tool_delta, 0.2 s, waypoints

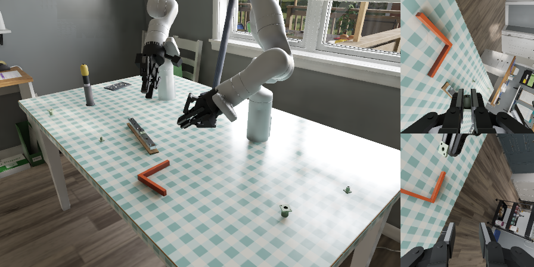R -165 291 908, -12 71 -70, -18 -71 -68, 33. L -46 367 831, -78 59 20, -61 -79 -8, 9. Camera 1339, 0 44 90, 100 1 0

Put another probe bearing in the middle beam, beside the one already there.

R500500500 L494531525487496478491
